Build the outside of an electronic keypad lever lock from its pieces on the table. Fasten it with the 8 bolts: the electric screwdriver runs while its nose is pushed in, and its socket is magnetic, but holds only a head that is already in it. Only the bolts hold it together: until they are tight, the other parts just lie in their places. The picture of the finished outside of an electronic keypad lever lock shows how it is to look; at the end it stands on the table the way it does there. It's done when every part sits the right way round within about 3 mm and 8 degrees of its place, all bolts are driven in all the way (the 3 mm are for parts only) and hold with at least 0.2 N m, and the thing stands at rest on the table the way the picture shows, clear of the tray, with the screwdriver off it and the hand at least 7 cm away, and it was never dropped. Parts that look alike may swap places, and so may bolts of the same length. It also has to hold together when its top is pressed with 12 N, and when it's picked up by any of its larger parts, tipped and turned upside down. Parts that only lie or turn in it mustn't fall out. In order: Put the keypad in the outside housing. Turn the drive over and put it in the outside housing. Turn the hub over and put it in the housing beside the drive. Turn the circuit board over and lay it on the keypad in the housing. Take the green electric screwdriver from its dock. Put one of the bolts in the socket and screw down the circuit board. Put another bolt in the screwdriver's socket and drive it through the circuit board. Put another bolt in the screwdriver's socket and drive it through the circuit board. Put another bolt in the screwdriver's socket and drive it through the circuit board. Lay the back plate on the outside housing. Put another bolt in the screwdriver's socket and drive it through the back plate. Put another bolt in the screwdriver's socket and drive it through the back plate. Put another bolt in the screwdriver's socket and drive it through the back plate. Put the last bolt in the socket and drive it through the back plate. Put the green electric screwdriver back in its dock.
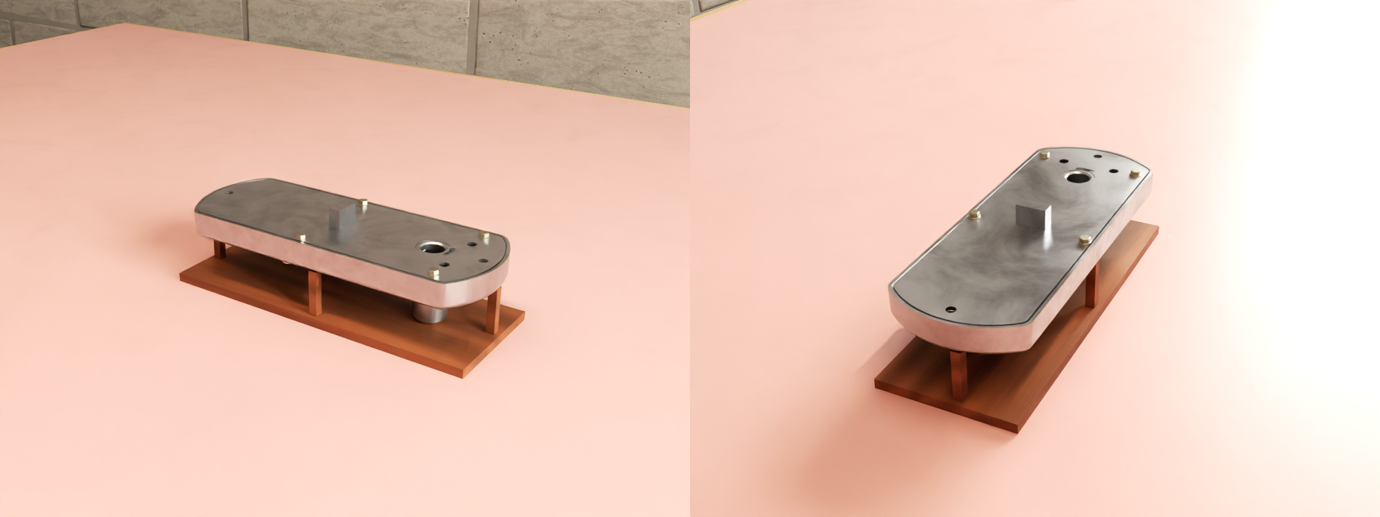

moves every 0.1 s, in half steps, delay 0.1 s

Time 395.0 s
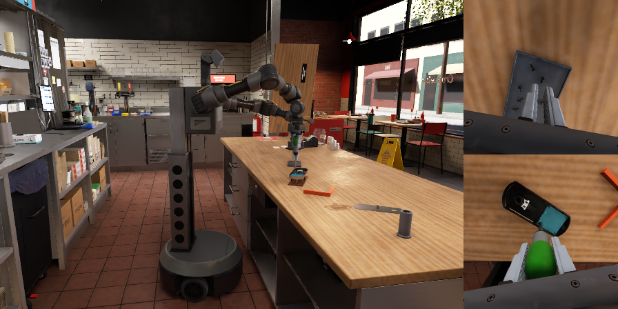C512 R591577696500600500541500409035e547482661 L613620813500600499599500489011e561528835

hold
hold
hold
hold
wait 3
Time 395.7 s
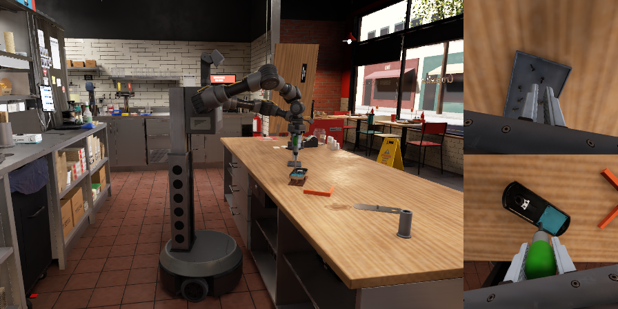C512 R591577696500600500541500409035e547482661 L613620813500600499599500489011e561528835

hold
hold
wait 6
R496500503
R491504504
